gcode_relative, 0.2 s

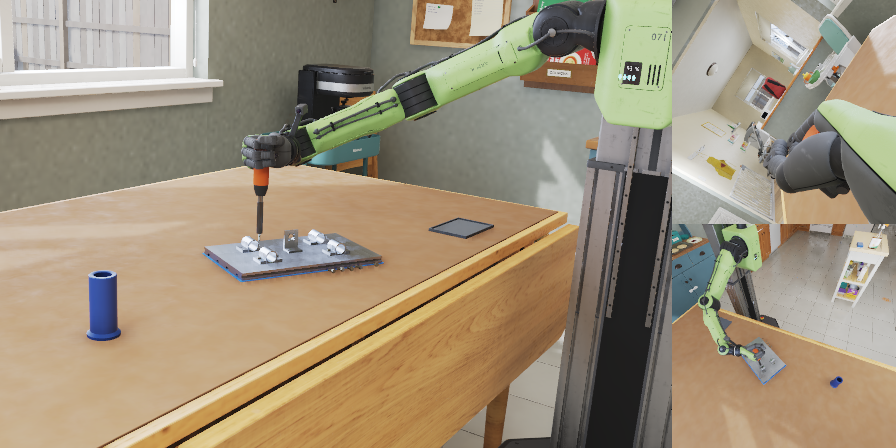R 481 -544 219, 59 81 4, 81 -59 0, 0, tips 35 64 102, 20 38 68, 6 37 67, -9 34 61. Base. Camera 1621 366 466, -80 -54 -25, -57 82 5

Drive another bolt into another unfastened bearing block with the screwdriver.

G91 G1 X0.4 Y-1.1 Z-3.8 A0.0 B0.4 C-0.5 S0.0
M100 (middle) -1.4 0.2 -0.8
